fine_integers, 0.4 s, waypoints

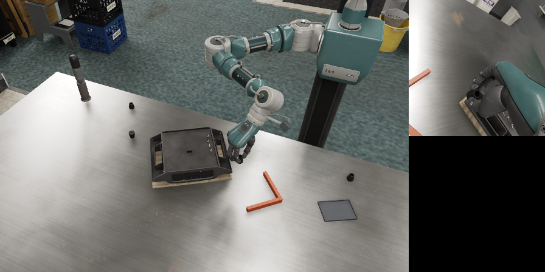R 579 -220 140, 0 0 -100, 83 -55 0, 14, tips 16 33 124, 24 61 125, 6 63 125, -10 42 57, -22 42 52. Base. Camera 1332 -39 1010, -65 -27 -71, -39 92 1
57880,-22006,14009,-27670,-14827,-56,1446,1584,3292,12352,2374,6149,12490,575,6327,12469,-1004,4200,5710,-2165,4151,5207,0,0,0

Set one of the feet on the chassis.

59204,-30327,13778,-29294,-11299,61,39,1577,3735,12242,2322,6013,12392,574,6144,12376,-1052,4146,5763,-2117,4087,5264,6,-5,0
